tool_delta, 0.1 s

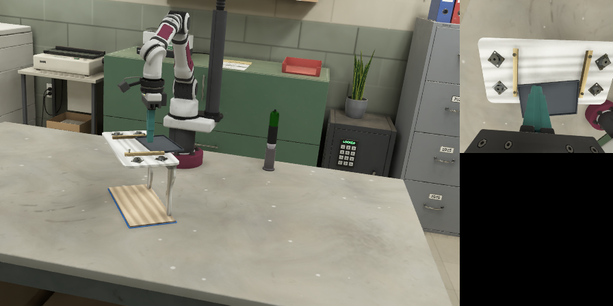R -193 443 1393, 0 100 1, -36 -1 93, 0. Camera 669, 3 32 95, 100 -9 0

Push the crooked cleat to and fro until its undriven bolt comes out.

R530469500500501486500
